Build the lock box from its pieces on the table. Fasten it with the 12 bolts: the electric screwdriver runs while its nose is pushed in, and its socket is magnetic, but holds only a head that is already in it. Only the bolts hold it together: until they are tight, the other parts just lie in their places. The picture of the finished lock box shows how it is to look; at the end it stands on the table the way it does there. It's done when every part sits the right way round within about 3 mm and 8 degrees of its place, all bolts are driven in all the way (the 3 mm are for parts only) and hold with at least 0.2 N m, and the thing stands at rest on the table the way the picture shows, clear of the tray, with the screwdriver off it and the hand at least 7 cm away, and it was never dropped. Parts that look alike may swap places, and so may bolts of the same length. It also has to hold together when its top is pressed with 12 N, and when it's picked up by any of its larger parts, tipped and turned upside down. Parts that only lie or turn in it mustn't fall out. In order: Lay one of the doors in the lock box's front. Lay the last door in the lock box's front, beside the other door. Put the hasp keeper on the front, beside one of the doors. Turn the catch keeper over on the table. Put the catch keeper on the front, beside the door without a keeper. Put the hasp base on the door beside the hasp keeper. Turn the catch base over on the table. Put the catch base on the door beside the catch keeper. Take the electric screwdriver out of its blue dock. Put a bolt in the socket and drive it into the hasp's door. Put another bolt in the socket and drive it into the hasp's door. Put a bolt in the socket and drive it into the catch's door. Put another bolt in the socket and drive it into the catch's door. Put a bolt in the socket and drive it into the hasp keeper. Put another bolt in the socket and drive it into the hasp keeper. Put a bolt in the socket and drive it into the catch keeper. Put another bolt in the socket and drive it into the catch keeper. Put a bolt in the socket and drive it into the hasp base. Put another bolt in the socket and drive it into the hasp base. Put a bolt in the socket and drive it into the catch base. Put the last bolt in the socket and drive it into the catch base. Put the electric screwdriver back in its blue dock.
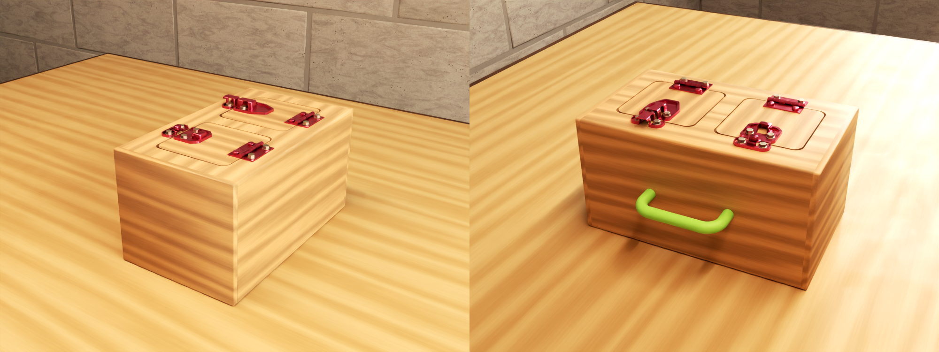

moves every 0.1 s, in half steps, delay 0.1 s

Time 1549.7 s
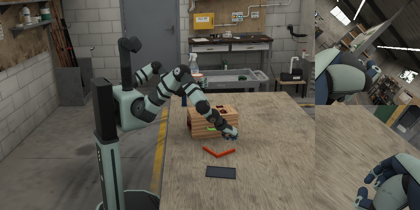C520 R583685616502596529600500493003t515529590i515551592m505537562r492534556e524598640 L563629694532471410410521461000t533446586i516470564m505472560r492473555e489622774

hold
Lm500490485
hold
hold
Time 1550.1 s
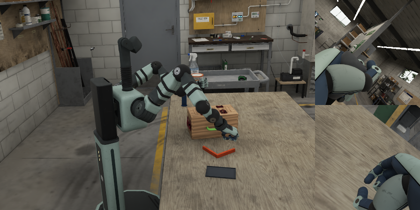C520 R583685616502596529600500493003t515529590i515551592m505537562r492534556e524598640 L563629694532471410410521461000t533446586i516470564m505472560r492473555e489622774

hold
hold
hold
hold
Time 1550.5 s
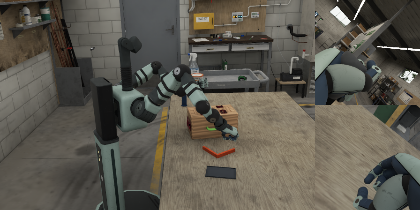C520 R583685616502596529600500493003t515529590i515551592m505537562r492534556e524598640 L563629694532470410410521461000t533446586i516470564m505472560r492473555e489622774

hold
L500504500497500497500
L498504501
L498502501497502499500
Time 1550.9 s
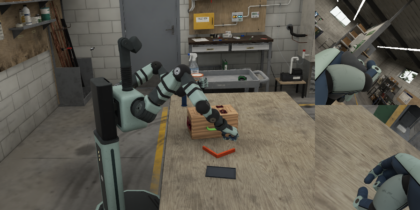C520 R583684616502596529600500493003t515529590i515551592m505537562r492534556e524598640 L563629694532470410410521461000t533446586i516470564m504472560r492474555e489622773

L498502501495502497500
L500504500
L500508500r501490487
L499508498
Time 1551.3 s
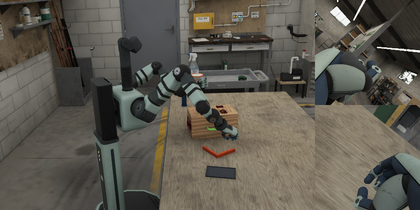C520 R583685616502596529600500493003t515529590i515551592m505537562r492534556e524598640 L563629695531469410410521461000t533446586i516470564m504472560r492474555e489622773

L499508498
L502510499
L500512500
hold
